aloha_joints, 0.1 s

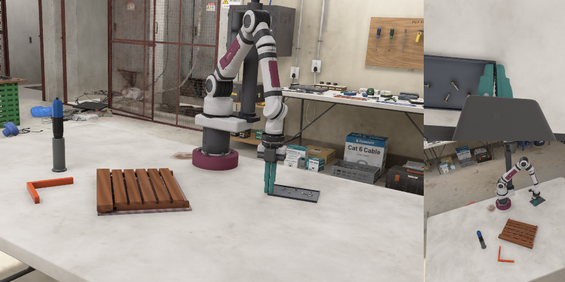R joints -62 38 121 -5 25 40, 156 300 17, 0 0 -100, 26 -97 0, 3. Camera 1323 849 468, -81 -53 -24, -56 83 5
[-1.086, 0.657, 2.111, -0.093, 0.435, 0.703, 0.03]

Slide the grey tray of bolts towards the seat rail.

[-1.083, 0.653, 2.113, -0.093, 0.437, 0.700, 0.22]
